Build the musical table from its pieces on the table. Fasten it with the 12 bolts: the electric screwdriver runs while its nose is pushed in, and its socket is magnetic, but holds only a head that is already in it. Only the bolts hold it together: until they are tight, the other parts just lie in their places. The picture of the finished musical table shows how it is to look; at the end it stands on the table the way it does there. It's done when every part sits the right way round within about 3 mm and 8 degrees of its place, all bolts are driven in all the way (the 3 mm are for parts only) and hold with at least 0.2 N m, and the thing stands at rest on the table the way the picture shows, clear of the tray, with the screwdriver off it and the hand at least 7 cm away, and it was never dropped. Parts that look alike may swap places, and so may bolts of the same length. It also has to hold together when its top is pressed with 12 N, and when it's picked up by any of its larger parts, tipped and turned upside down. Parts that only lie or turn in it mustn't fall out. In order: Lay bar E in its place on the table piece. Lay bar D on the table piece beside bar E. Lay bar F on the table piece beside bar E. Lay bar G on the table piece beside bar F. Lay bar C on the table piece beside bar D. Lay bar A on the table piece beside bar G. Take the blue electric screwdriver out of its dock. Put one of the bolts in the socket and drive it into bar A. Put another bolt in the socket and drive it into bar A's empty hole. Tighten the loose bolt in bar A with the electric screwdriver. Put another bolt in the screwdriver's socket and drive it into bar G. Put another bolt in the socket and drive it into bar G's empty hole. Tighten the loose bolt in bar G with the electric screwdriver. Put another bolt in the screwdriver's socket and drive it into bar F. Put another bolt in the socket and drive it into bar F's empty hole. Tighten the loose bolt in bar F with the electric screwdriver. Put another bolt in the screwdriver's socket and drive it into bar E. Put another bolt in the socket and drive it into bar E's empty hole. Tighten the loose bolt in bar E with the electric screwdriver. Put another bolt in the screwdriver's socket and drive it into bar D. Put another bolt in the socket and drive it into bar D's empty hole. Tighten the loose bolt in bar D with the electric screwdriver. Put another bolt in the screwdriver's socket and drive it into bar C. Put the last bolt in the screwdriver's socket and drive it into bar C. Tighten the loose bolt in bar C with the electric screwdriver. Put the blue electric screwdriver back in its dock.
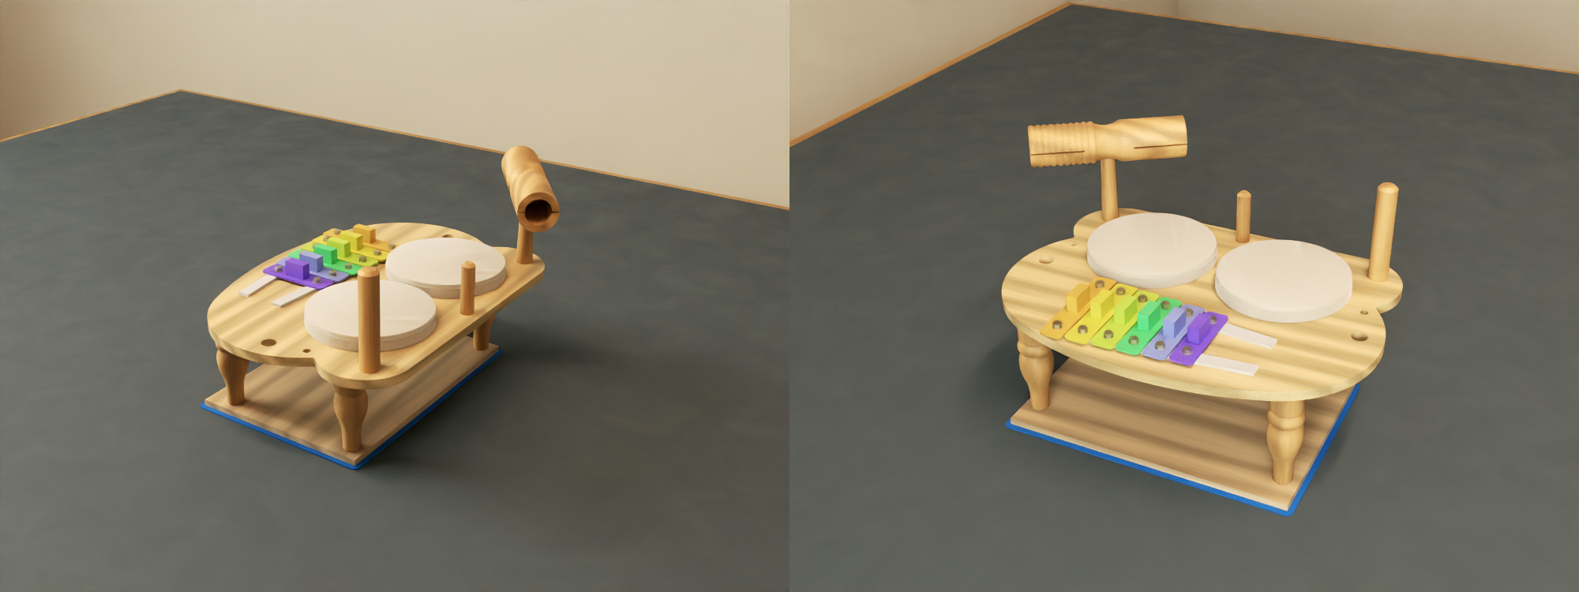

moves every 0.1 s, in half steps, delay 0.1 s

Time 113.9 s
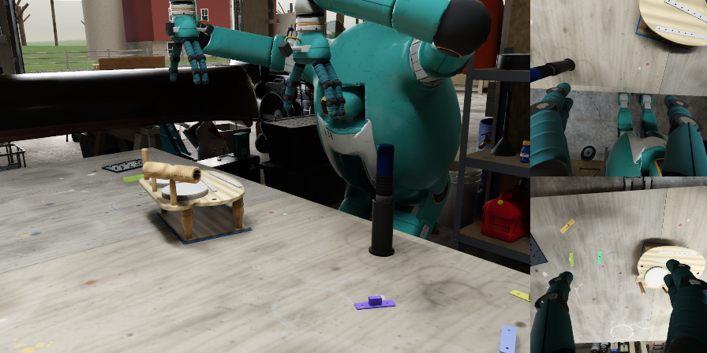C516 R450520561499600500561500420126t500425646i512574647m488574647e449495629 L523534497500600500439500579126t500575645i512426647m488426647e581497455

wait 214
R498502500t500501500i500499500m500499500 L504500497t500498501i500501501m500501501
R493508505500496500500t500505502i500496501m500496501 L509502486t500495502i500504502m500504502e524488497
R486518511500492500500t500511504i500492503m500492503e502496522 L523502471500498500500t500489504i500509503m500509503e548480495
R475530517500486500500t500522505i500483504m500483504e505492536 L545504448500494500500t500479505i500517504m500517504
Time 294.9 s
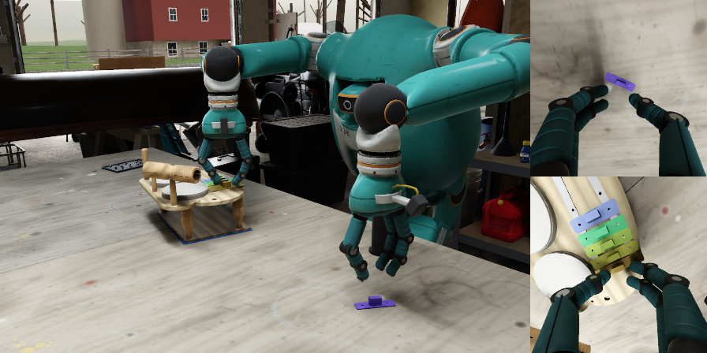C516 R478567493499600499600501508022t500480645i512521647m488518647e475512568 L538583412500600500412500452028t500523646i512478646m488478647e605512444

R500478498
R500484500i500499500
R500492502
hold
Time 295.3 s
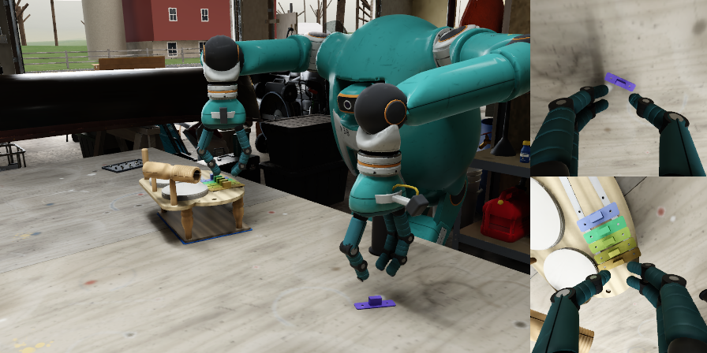C516 R478564493499600499600501508021t500480645i512519646m488519647e475510568 L538583412500600500412500452028t500523646i512478646m488478647e605512444

R500500500
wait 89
Li500501500
L500506500
L500514500t500499500i500500501
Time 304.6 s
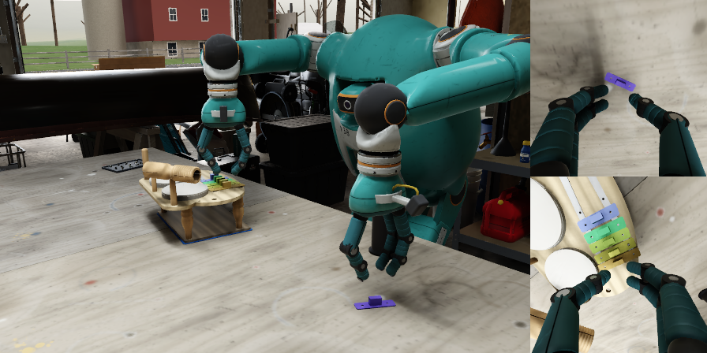C516 R478564493499600499600501507021t500480645i512519646m488519647e475510568 L538584412500600500412500452028t500523646i512478646m488478647e605513444

L500526500t500496499i500502500m500503500
L498534500t500499500i500501500m500501500
L498534500
L498530498
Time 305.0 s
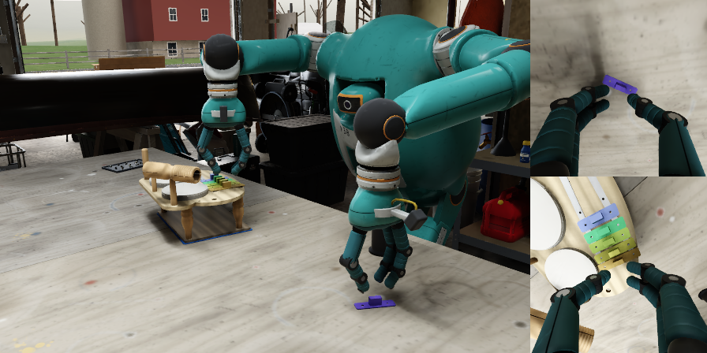C516 R478564493499600499600501507021t500480645i512519646m488519647e475510568 L538590412500600500412500452025t500521645i512479647m488479647e604516444

L500522498
L502514500498500500500
hold
L500504502
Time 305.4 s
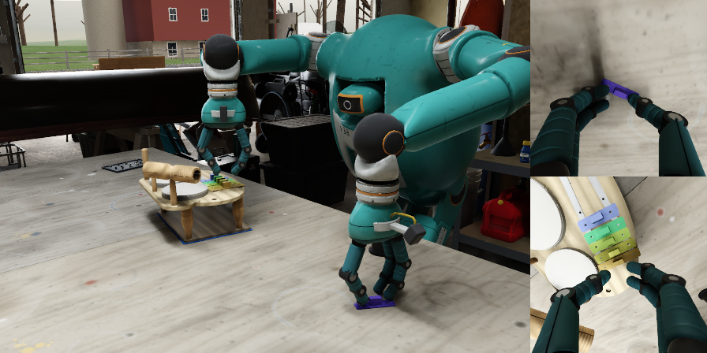C516 R478564493499600499600501507021t500480645i512519646m488519647e475510568 L538593411500600499412500452025t500522646i512479647m488479647e603517444

hold
hold
Lt500496500i500504500m500503500
Lt500495500i500505500m500505500
